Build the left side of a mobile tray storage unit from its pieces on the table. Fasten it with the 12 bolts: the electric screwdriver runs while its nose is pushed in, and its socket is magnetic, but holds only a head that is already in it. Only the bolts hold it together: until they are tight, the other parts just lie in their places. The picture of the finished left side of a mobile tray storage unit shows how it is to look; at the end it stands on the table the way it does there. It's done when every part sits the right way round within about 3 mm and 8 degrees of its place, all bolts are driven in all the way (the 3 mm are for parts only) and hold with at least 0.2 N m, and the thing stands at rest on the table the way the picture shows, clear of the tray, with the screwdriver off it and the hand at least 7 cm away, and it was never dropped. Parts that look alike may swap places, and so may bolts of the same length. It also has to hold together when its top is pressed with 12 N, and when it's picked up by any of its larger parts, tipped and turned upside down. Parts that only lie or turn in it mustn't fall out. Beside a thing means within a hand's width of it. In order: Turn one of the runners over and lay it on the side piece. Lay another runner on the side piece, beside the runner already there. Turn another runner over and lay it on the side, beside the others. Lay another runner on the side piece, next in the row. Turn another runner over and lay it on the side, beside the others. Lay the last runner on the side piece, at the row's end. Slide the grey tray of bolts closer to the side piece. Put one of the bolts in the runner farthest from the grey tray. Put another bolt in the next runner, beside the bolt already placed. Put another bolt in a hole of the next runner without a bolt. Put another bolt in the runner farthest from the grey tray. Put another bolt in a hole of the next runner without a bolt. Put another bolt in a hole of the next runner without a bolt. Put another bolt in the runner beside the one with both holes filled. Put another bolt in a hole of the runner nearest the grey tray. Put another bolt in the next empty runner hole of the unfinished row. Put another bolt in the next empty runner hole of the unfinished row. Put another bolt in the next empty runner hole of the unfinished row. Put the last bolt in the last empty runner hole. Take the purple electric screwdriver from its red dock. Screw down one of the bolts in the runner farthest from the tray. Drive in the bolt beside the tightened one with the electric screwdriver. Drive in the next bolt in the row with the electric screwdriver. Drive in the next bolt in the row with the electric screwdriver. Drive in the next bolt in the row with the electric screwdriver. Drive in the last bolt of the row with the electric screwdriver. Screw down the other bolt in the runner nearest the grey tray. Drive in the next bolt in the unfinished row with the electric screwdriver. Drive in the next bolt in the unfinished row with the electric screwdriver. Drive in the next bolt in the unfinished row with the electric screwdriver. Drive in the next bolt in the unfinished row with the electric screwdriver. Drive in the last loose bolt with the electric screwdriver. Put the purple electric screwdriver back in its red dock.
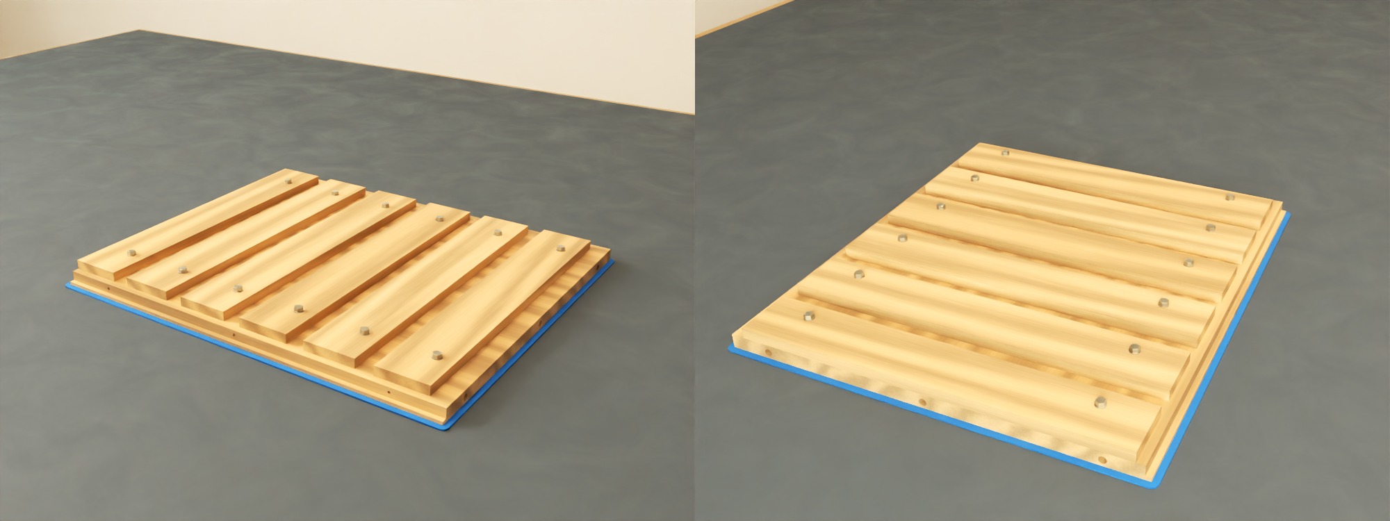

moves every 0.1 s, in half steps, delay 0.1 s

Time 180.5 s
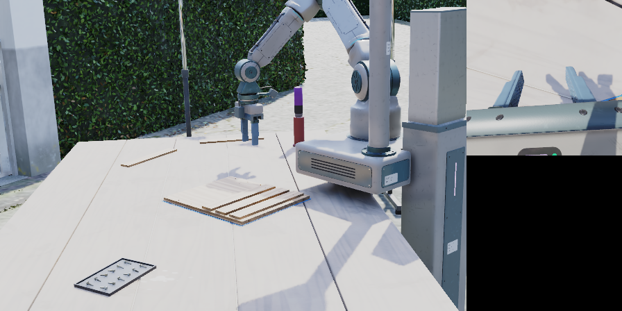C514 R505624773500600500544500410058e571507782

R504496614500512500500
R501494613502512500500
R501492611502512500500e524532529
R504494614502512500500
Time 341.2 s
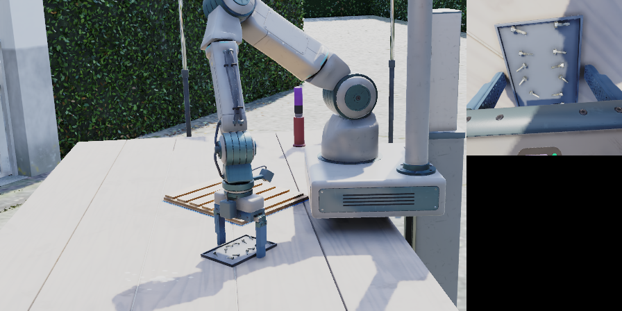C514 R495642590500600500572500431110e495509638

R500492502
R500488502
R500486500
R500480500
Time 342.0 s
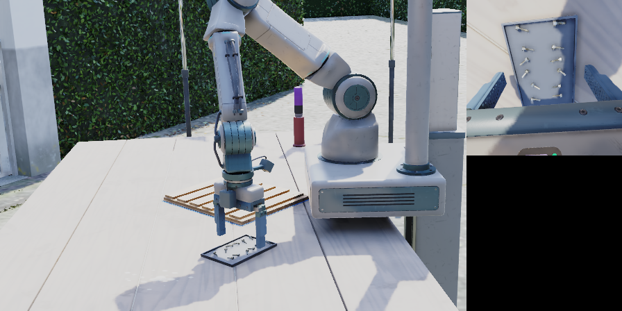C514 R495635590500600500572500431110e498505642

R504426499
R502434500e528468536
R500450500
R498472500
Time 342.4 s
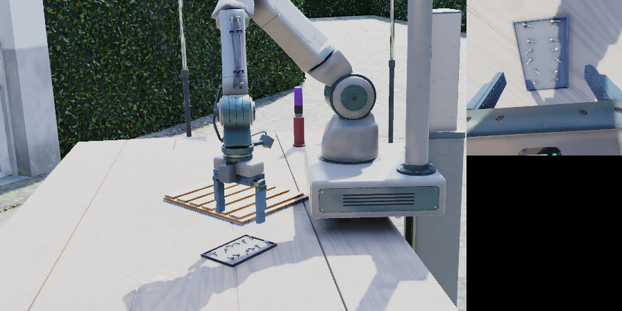C514 R496620590500600500572500431110e505496650

R500488498
hold
R500500500
hold
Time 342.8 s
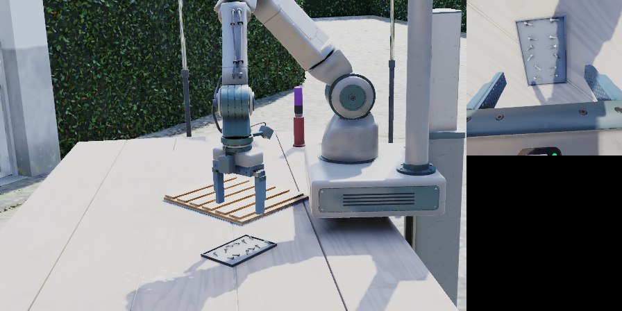C514 R496617590500600500572500431110e506495651

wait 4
B497500501
R501500498500498500500 B489500505
R506500492 B478500510
R513498486500496500500 B466499516
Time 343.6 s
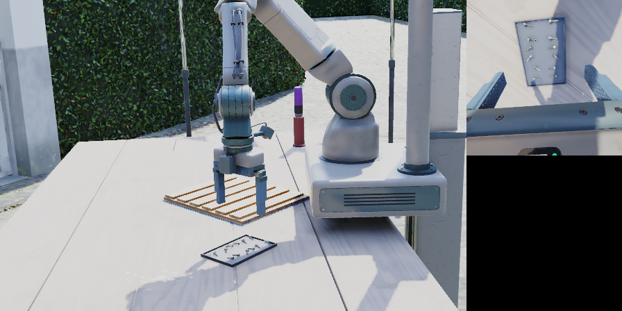C514 R497617590500600500573500431110e507495651

R515498484500494500500 B456499521
R513498485 B446499525
R511500487499496502500 B439499527
R510500489 B433498531
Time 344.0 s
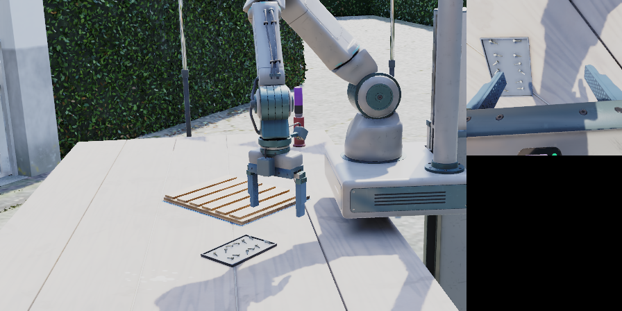C514 R519617582500600500578500438110e524496644

R510498491500496500500 B430498533
R507498494 B427498533
R503500497 B427498531
R502500500 B429498532
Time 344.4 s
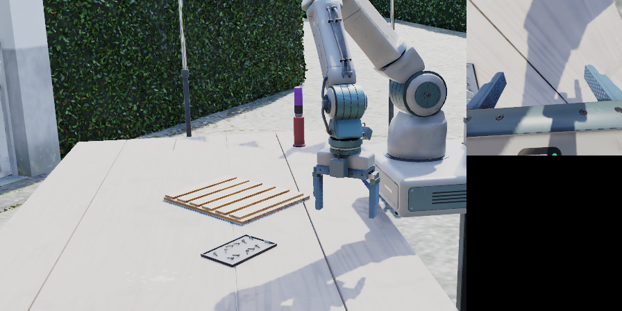C514 R556617575500600500585500447110e553496637

B434498530
R497500503 B440498527
R493500506 B447498524
R490500509500502500500 B456499519
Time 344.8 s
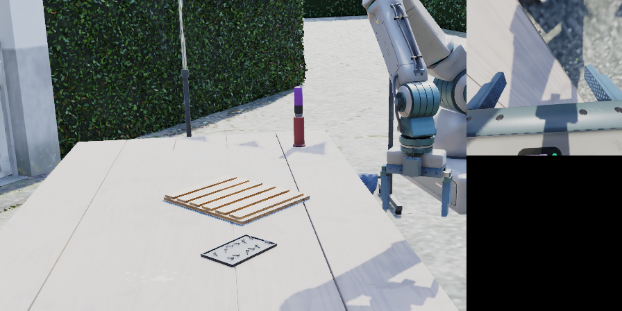C514 R590617572500600500589500454110e582496634

R486500512500504500500 B466499514
R483500513500506500500 B477499508
R483502513500506500500 B489500504
R483500513500506500500 B499500496
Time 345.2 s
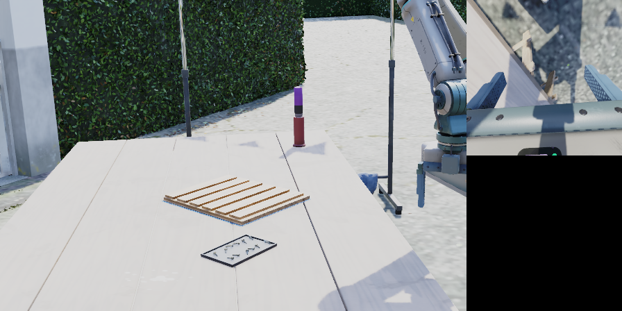C514 R607617574500600500590500456110e598495635

R477502516500506500500 B507500486
R472500519500508500500 B512499473
R469500524500510500500 B516499460
R468500529500512498500 B520499450
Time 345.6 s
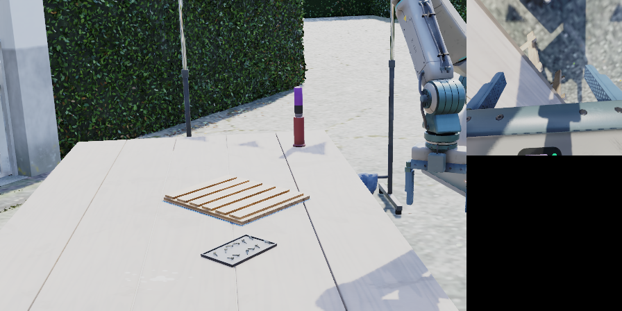C514 R598617579499600500586501449110e595494640

R470500530500510498500e493502529 B525498441
R474500527500510500500 B529498433
R477500524500510500500 B531498426
R484500520500508500500 B533497422
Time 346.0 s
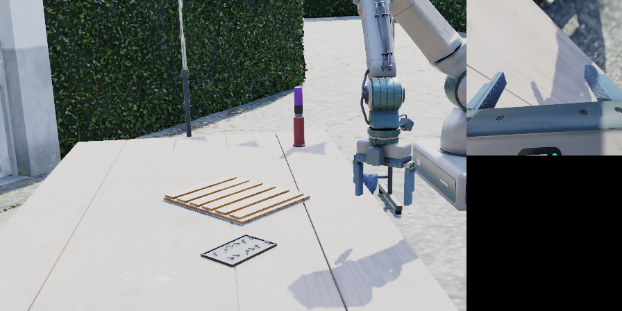C514 R571617597500600500572500430110e583494657

R488500519500506500500 B534497417
R490500517500504500500 B535497416
B534497419
B533497421
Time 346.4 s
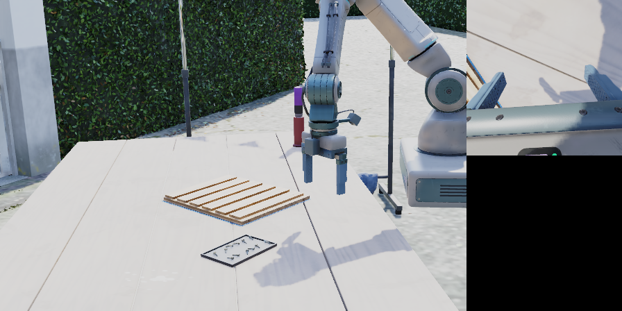C514 R543617624500600500550500413110e571494677

R501500498 B531497425
R502500491500498500500 B528498432
R504500484500494500500 B525498441
R506498474500492500500 B521498451
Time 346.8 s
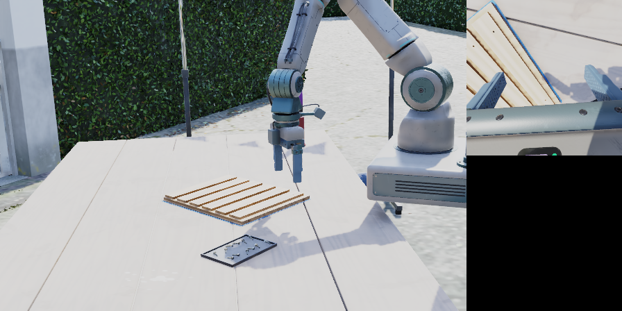C514 R525617651500600500530500405110e564494697

R507498469500492502500 B516499460
R506500466500492502500 B511499472
R507500461500490500500 B506499484
R506500459500488500500
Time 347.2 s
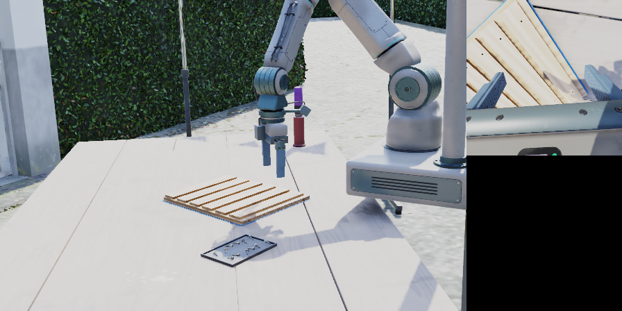C514 R518617661499600500524500403110e560494705

R505500464500490500500e487506489
R505498472500492500500
R502500485
hold
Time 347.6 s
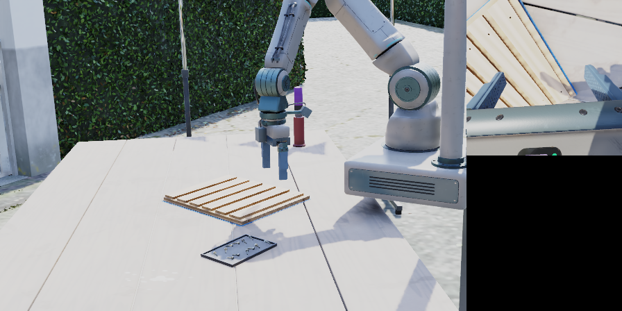C514 R518617655500600500530500405110e557495703

hold
R500500500
hold
R500500498
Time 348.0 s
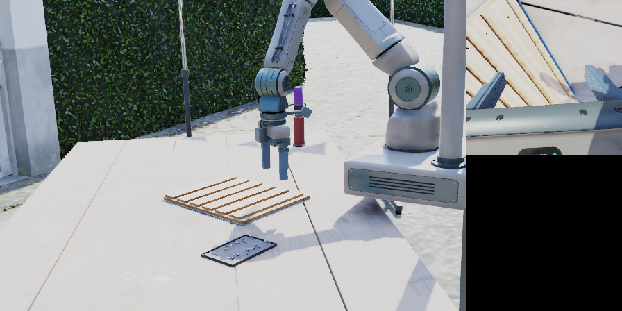C514 R519617654500600500531500405110e557495703

hold
R500500500 B500500500
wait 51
R494500485501498498500
R486502466501494496500
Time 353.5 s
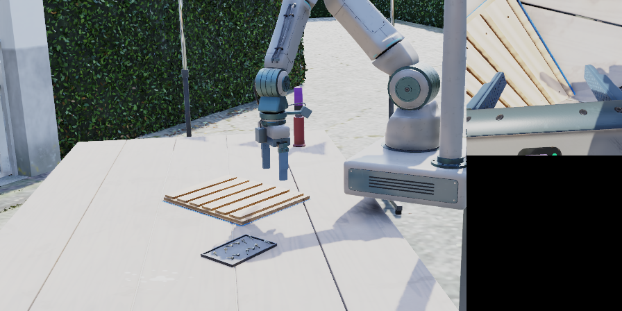C514 R518617654500600500531500405110e557495703

R473504441502492493500
R465506426504490491500
R459506409505486488500
R459506401505486486500e428564444
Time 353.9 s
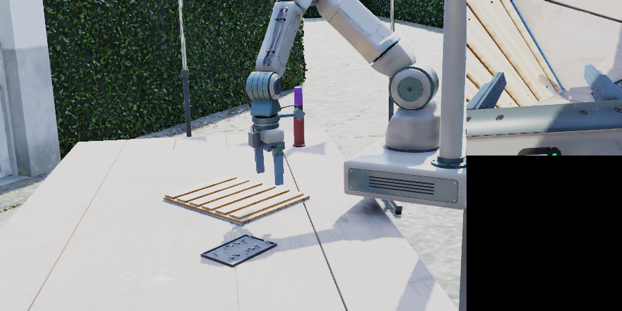C514 R514618644504600502535500406110e549501698

R460506399505486486500
R462508398505486488500
R463506400505484488500
R466504397507484488500e456568414
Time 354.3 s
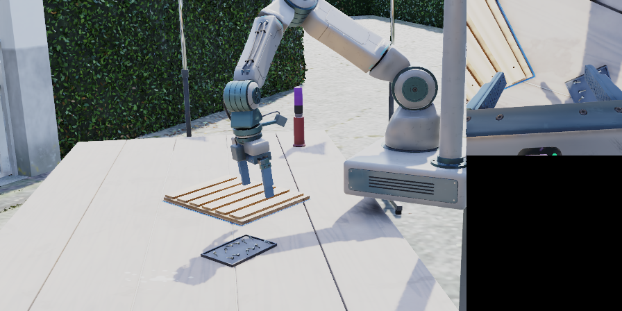C514 R506619624513599507545500410110e535513684

R467504401508486490500
R469506400508486490500
R469508407506486490500
R469508417506488490500
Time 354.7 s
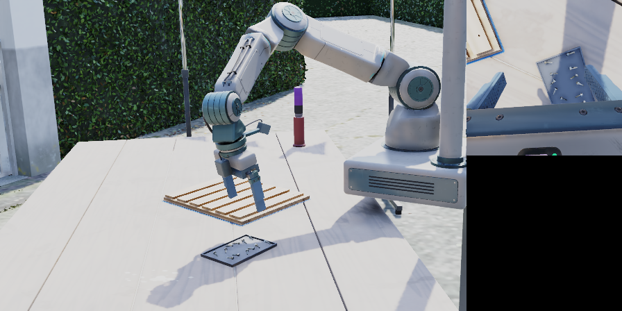C514 R499620604520597513554500416110e528527666

R474506436504492493500
R484504452503494497500
R492502475502496500500
R496500491
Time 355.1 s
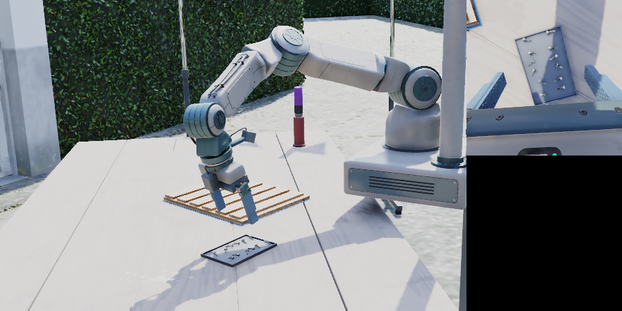C514 R494622590525595518559500419110e527539649

hold
hold
hold
hold
hold
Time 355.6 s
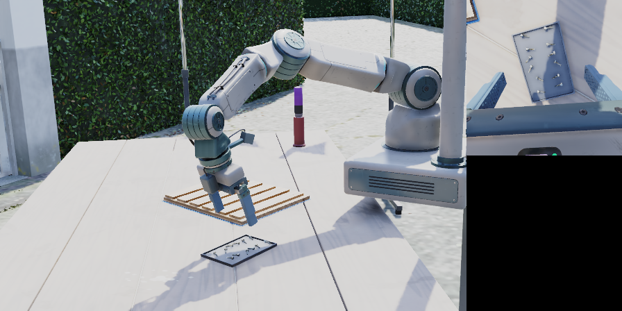C514 R493622588525595519560500420110e527540647

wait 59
R502496500
R502486501500506498500
R505476505501512496460
R508478508504520493460e498502507
R514488507506528490460
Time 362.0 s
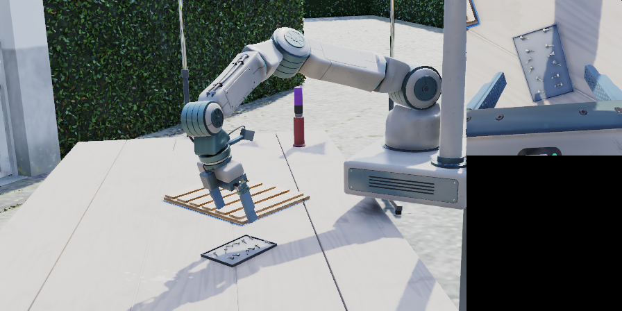C514 R494619589527595518557500418108e527539648

R516498506507534488460
R514502507507536488460
R515506509505536486476
R515508509503536487500
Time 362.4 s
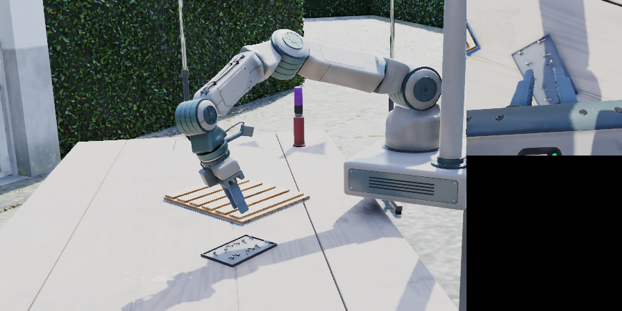C514 R497618590537592516538500407028e527541649

R516508508502536485500
R516510506502536485500
R516510508502538485500
R517508510501538485500e488506542
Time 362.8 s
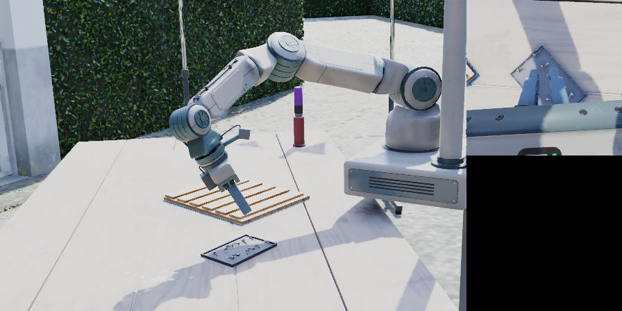C514 R500620592549587506513500401015e525543653

R517508510499536486500
R515510509499536486500
R514510507499536486500
R515510509497538486500
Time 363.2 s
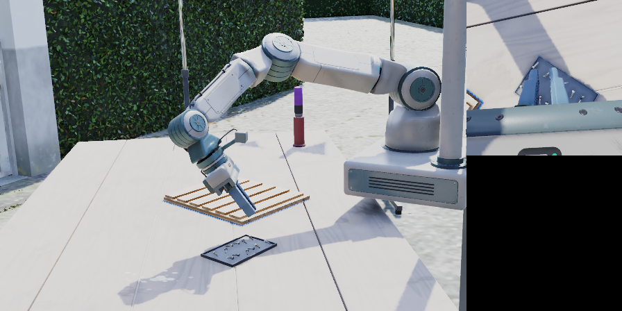C514 R503622594557582493488500401015e523544661

R515510509495538487500
R515508509495536487500
R516508508494536485500
R516510508492536485500e497504565
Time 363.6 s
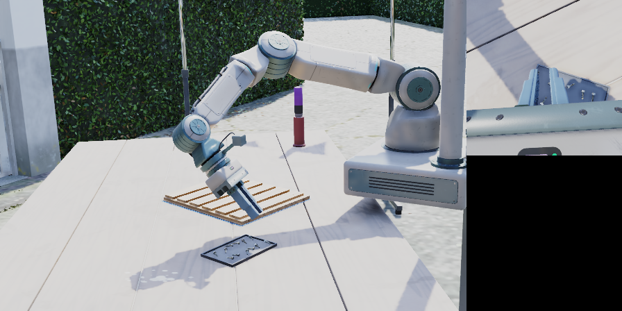C514 R506624595560576476462500407015e522543672

R515514511493538487500
R514520513491536490500
R511532512491534490500
R509542510492528492500
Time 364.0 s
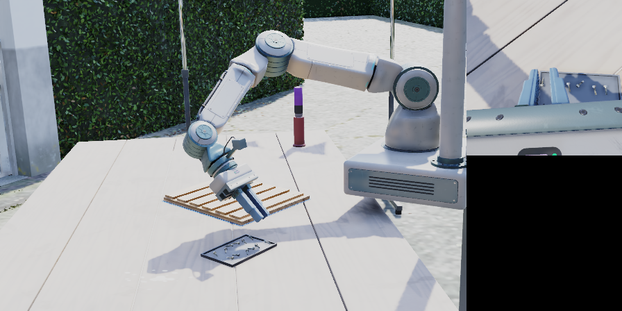C514 R510627597558569457440500420015e521543684

R505544503495518495500
R504538499497510497500
R501522498
hold
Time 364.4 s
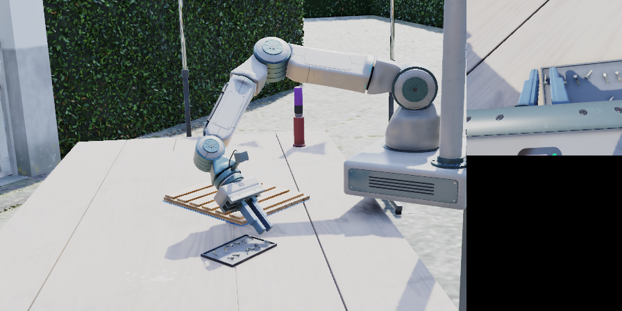C514 R511635598554564446429500429015e521549690

hold
hold
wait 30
R502502500500500500496e499506504
R503506497
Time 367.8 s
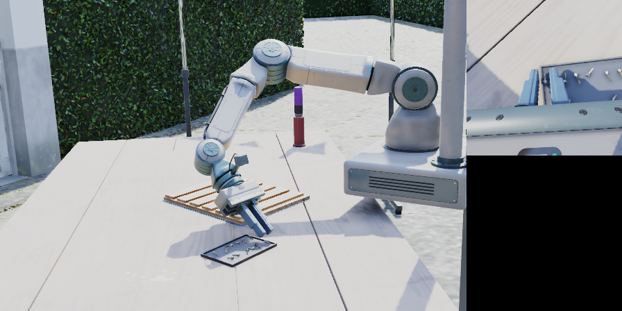C514 R511636598554564446429500430015e521550690

R503510497500502500500
R501510498
R500510500
R500508500
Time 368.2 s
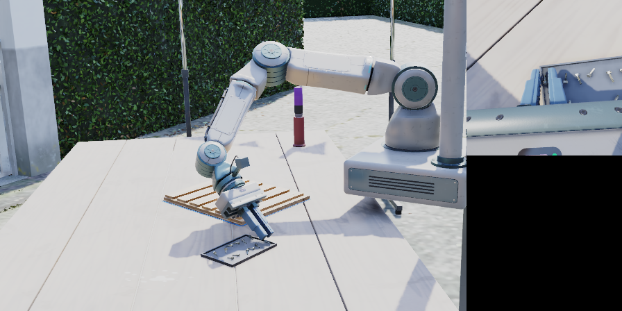C514 R511638598554564445428500430011e520551691

R500508500
R500506502
R500506502
R500500500
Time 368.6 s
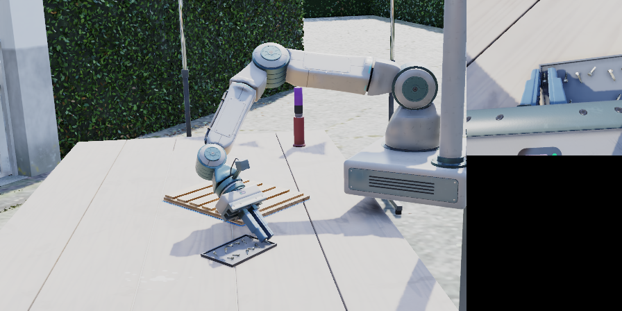C514 R511639598554564445428500430010e520552691

hold
hold
hold
hold
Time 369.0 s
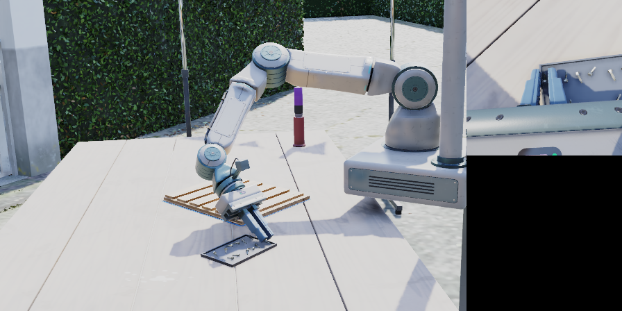C514 R511639598554564445428500430011e520552690

hold
R503500503
R505500505
R506500507
R506500507
R506500507
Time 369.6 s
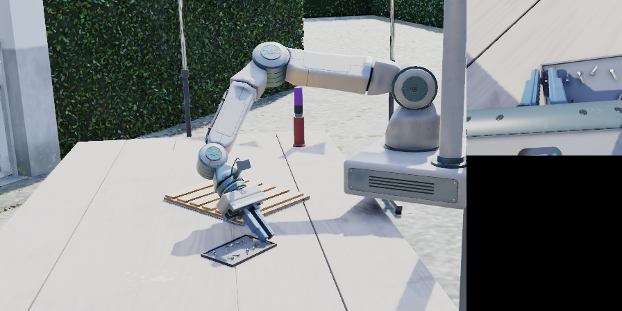C514 R512639598553564445428500431011e520551691

R508500506
hold
hold
hold
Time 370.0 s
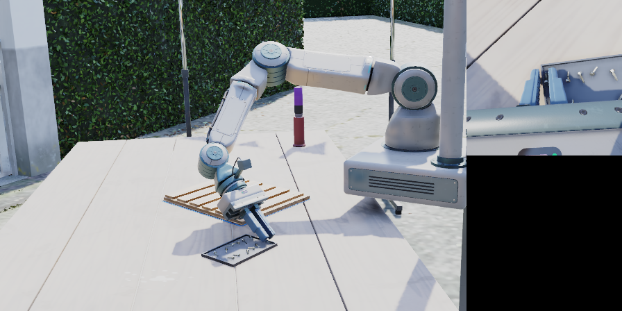C514 R512639598553564444428499431012e520551692

hold
hold
hold
hold
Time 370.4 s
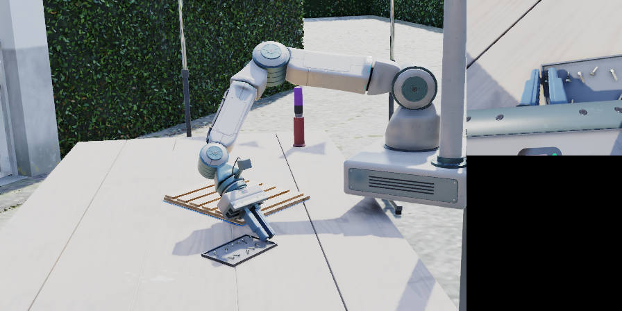C514 R512639598553564444428499431012e520551692

hold
hold
hold
hold
hold
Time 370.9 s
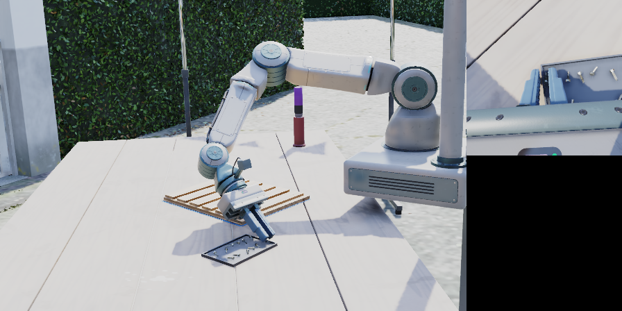C514 R512639598553564444428499431012e520551692

hold
hold
hold
hold
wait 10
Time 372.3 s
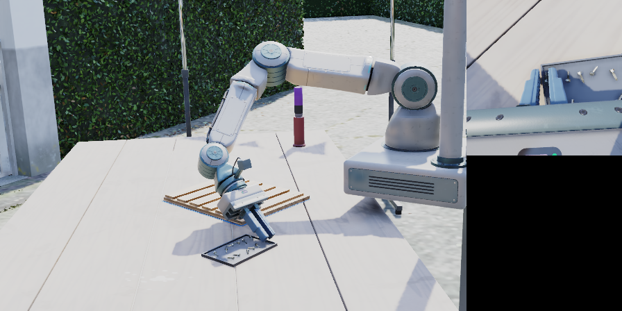C514 R512639598553564444428499431012e520551692

hold
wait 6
R501500504
R499502502502500500500
R498504500
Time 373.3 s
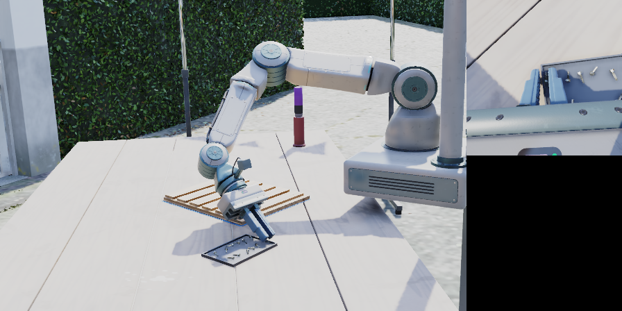C514 R512639598553564444428499431011e520551692

R500506502
R500508502
hold
R500496500
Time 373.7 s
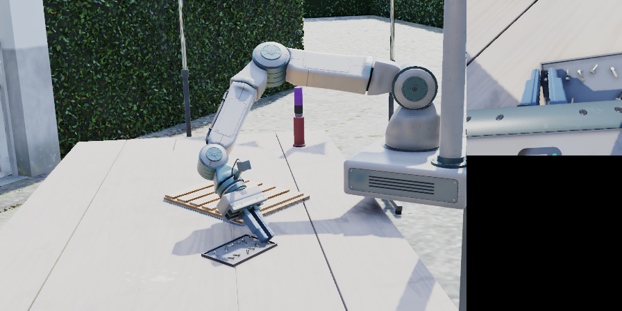C514 R512640598553564445428500431011e520552691

hold
hold
hold
hold
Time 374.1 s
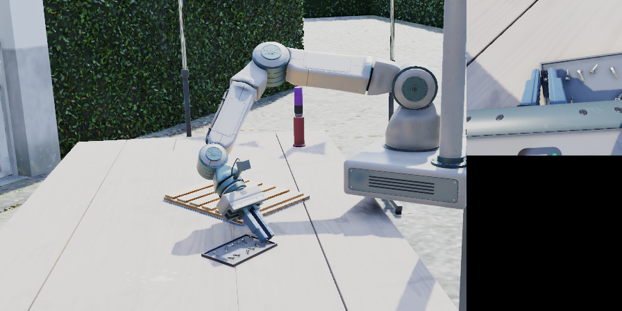C514 R512639598553564445428500431011e520551691

hold
R500500500500502500490
hold
hold
